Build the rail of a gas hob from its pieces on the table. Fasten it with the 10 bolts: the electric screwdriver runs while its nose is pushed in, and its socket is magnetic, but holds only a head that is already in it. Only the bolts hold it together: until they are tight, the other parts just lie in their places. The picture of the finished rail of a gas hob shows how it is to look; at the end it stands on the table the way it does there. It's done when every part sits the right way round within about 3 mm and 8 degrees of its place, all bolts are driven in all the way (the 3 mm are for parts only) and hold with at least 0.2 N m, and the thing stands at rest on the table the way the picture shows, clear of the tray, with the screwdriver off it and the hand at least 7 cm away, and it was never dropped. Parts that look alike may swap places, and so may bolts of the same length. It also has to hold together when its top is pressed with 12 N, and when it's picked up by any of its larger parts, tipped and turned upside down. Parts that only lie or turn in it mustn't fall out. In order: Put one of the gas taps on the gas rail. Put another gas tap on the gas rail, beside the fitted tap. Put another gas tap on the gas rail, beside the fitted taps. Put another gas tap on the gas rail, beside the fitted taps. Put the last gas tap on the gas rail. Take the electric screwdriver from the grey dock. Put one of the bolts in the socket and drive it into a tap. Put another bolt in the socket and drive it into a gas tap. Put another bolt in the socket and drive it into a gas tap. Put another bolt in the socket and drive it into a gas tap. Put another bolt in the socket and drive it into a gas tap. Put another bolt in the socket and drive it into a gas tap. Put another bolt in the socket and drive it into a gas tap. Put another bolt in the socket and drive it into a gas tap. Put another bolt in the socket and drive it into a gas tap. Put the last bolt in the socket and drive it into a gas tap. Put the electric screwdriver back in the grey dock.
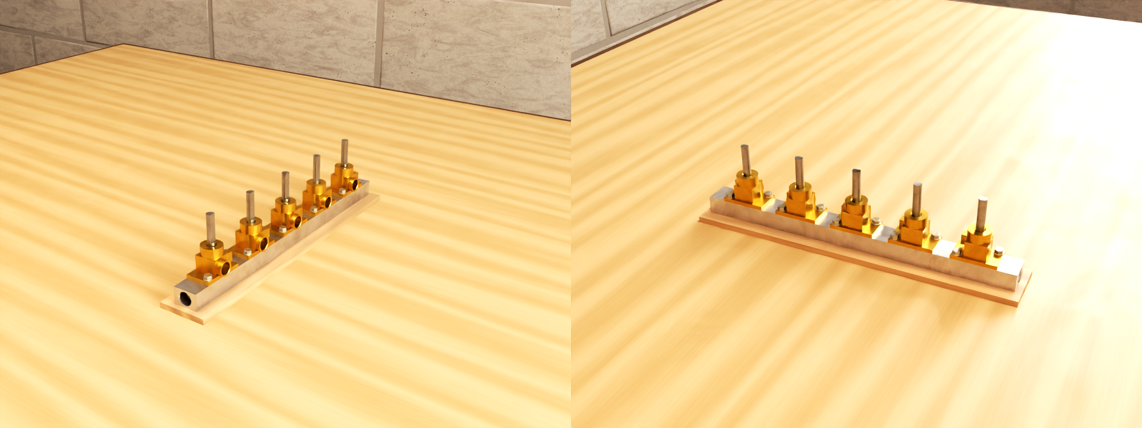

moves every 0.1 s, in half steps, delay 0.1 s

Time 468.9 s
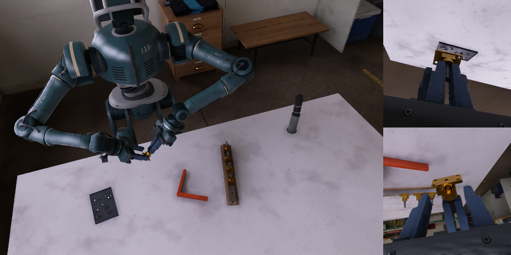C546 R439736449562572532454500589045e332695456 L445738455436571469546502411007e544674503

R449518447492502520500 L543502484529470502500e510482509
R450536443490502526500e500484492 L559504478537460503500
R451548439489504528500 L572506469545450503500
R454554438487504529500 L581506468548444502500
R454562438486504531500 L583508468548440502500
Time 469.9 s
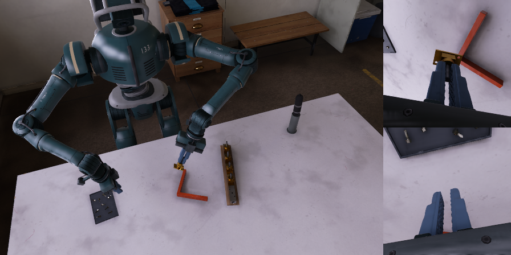C546 R413760417519597511460497592011e339692451 L482741440461590479591540506007e547666507

R453544442486502525500 L578506471533434493500e490482484
R464534454489502522500 L578506471530432492500
R476524470492502514500 L580508470528430490500
R486514485495502509500 L581508468526430489500
R493504494 L580504464522428488500
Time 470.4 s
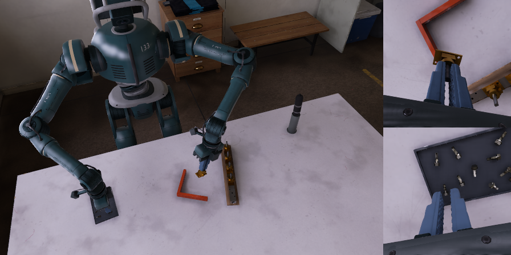C546 R402770404501600501463499593011e344692449 L504743431479597489567523571007e544663501

L579506465519428485500
L581504468517430484500
L575506473515434486500
L560518481510446488500
L541532487507462490500
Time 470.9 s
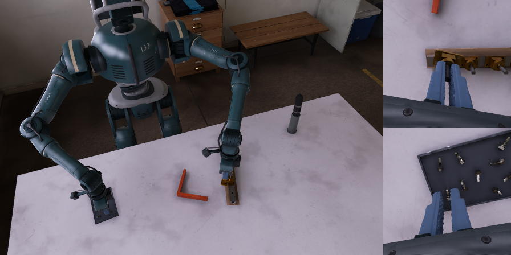C546 R402770404500600501463499593011e344692449 L524745423495600497516504599007e538664495

L525544495504480493500
L511548499501492498500
L501546502500498500500
L498536501
L498524499
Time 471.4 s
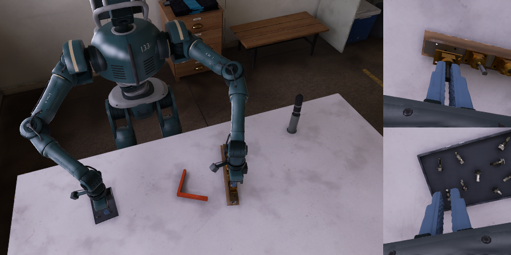C546 R402770404500600501463499593011e344692449 L530757422500600500497500600007e533672491

L501512498
hold
hold
hold
L500500500
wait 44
L498502499
L499506498498498499500
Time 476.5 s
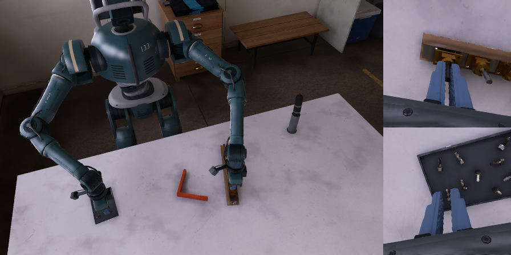C546 R402770404500600501463499593011e344692449 L530760422500600500497500600007e532673490

L499510496
L499510498
L499510498498500499500
L499508498
hold
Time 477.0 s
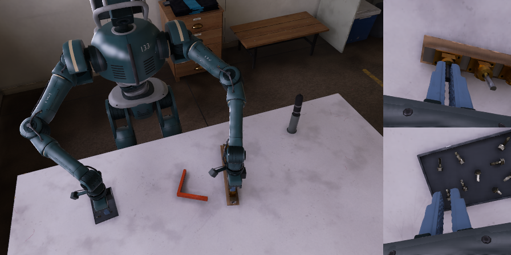C546 R402770404500600501463499593011e344692449 L530762421501600498496502600007e532675490

L498504499
hold
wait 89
L498504499500500500519
hold
hold
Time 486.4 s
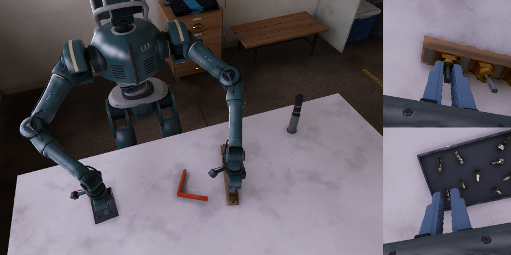C546 R402770404500600501463499593011e344692449 L530763421501600498496502600021e531675489

L502500501
hold
hold
L500496500
L500490500
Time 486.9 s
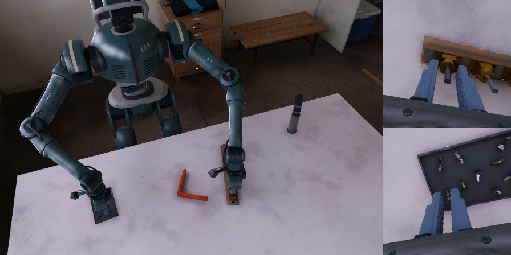C546 R402770404500600501463499593011e344692449 L530763421501600498496502600026e531675489

L500478500
L499460502500502500500
L506448508500508500534
L517442520500518500500
L532442533500530500500
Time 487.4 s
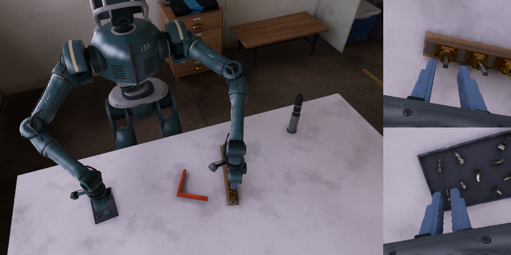C546 R402770404500600501463499593011e344692449 L532752423501600498503502600039e536668493

L545448545502544501500
L553456554502554501500
L557464561500558500500
L556468563500560500500
L558470565500560500500
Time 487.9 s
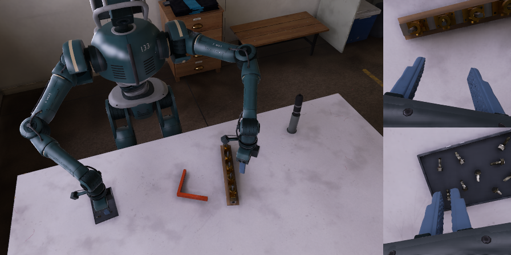C546 R402770404500600501463499593011e344692449 L546740438500600498550502586060e549661510

L558470565500560500500
L559472568500560500500
L559472568502560501500
L561470567502560501500
L562468565500560500500e516492565
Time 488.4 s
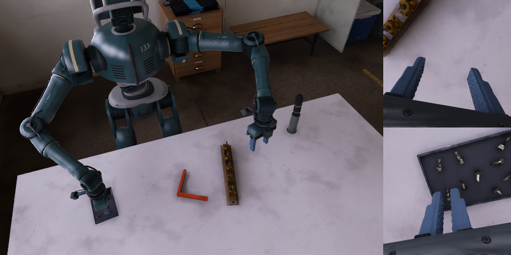C546 R402770404500600501463499593011e344692449 L562732456499600498589502546060e557659530

L561470567500560500500
L559472566501560498500
L561474568501560498500
L563472569502560501500
L563472569502560501500
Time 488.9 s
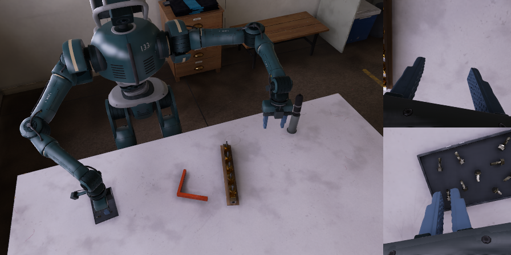C546 R402770404500600501463499593011e344692449 L578723475498600499600501490060e560659548

L563474569500560500500
L563478569500562500500
L563478567501562498500
L562480565501560498500
L562482565500560500500
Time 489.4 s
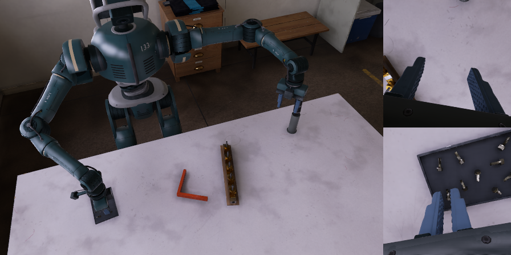C546 R402770404500600501463499593011e344692449 L596717494499600500578501438060e559662560

L561482567500560500500
L560484564501558498500
L554488558502552499500
L544492547502544499500
L530496532500530500500
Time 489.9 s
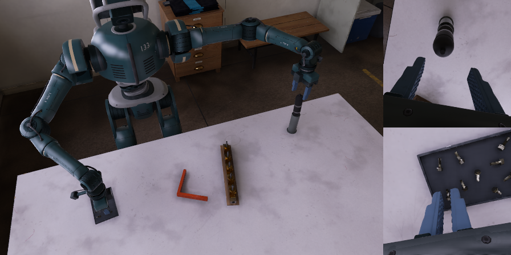C546 R402770404500600501463499593011e344692449 L610713509498600501542501409060e558663563

L517498520500516500500
L508500509
L502500501501502498500
hold
L500500500
